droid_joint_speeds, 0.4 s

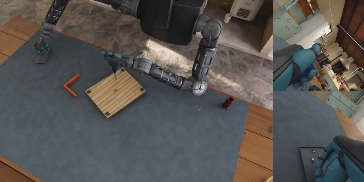R joints -28 106 -40 69 -137 -20 -99, 341 -797 23, 3 -1 -100, 94 -35 4, 0, tips 18 39 106, 19 52 108, 7 44 67, -10 41 60. L joints 30 11 -53 116 60 -31 69, 348 -220 340, -47 -88 5, -88 47 -5, 0, tips 54 -100 78, 22 -39 75, 5 -39 76, -11 -36 74. Torso joints 304. Base. Camera 1002 276 1172, -49 -24 -84, -44 90 0

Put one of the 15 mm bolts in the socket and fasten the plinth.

[0.00, 0.00, 0.00, 0.00, 0.00, 0.00, 0.00, 1.00, 0.000, 0.000, 0.000, 0.000, 0.000, 0.000, 0.000, 0.000, 0.000, 0.000, 0.000, 0.000, 0.00, 0.00, 0.00, 0.00, 0.00, 0.00, 0.00, 1.00, 0.000, 0.000, 0.000, 0.000, 0.000, 0.000, 0.000, 0.000, 0.000, 0.000, 0.000, 0.000, 0.000, 0.000, 0.000, 0.000]
